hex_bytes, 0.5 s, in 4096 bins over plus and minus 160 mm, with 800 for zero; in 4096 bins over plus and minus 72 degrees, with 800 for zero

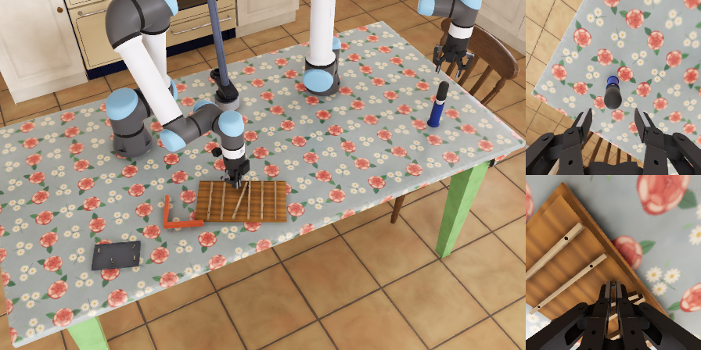R -111 1349 1217, 1 100 0, 63 0 78, 5. L 657 1134 1559, -2 100 -5, -89 0 46, 61. Camera 2151, -1 73 68, 100 1 0

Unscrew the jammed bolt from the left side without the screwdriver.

800800800800800800ECE8008008008008008004A7
